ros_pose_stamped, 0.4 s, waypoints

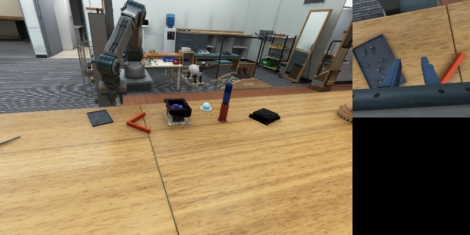R -80 -467 90, 7 45 -89, 99 -11 2, 36. Base. Camera -70 -1334 458, 29 83 -47, 95 -30 6
pose: {position: {x: -0.0798, y: -0.4666, z: 0.0901}, orientation: {x: -0.724, y: -0.649, z: -0.183, w: 0.148}}
gripper: {position: 0.0355}
base: {forward: 0.0000, left: 0.0000, turn_left: 0.000}

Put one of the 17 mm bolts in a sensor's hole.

pose: {position: {x: -0.1985, y: -0.4402, z: 0.0465}, orientation: {x: -0.722, y: -0.575, z: -0.301, w: 0.239}}
base: {forward: -0.0003, left: 0.0000, turn_left: 0.000}
